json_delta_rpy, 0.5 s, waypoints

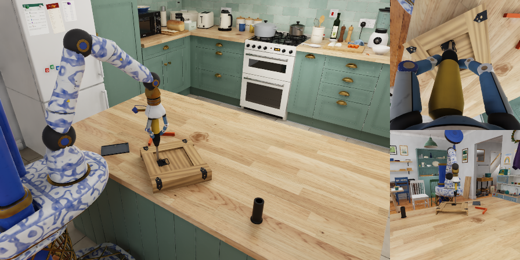R 456 -108 203, 5 -1 -100, 100 6 5, 27, tips 0 -36 146, 13 6 145, -13 5 146. Base. Camera -382 -933 868, 70 51 -49, 59 -81 0

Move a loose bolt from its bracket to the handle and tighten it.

{"arm": {"position": {"x": 0.0, "y": -0.1, "z": -2.5}, "rotation": {"roll": 0.0, "pitch": 0.1, "yaw": 0.0}, "grip": 0.09, "thumb": {"thumb_x": 0.0, "thumb_y": 37.6, "thumb_z": -18.1}, "index": {"index_x": -20.1, "index_y": -25.0, "index_z": -20.1}, "middle": {"middle_x": 24.9, "middle_y": -24.0, "middle_z": -24.0}}, "base": {"forward": 0.0, "left": 0.1, "turn_left": 0.0}}
